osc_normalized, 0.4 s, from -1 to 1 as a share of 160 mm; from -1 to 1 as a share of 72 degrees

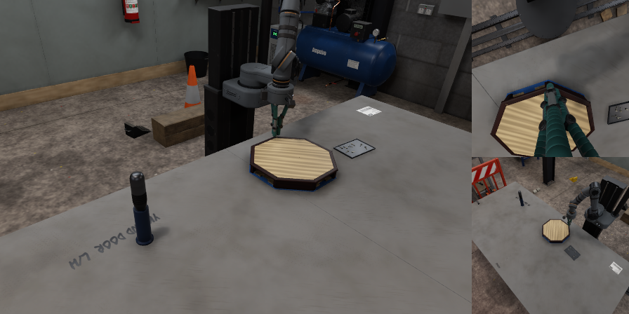R 339 -138 59, -1 0 -100, -41 91 1, 6. Base. Camera 1182 -1118 715, -63 58 -52, 66 75 4

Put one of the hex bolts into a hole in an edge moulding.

[0.001, 0.002, -0.013, 0.000, 0.000, 0.000, 0.93, 0.000, 0.000, 0.000]
